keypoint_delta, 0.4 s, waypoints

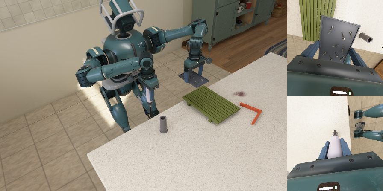R -32 708 848, 0 100 0, -56 0 83, 33. L 218 729 1014, -1 100 0, -83 -1 -56, 96. Base. Camera 1010, -5 64 77, 100 9 0

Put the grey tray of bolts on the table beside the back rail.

R499499500482499528519499473 L499497500509501506492501495 B500568500
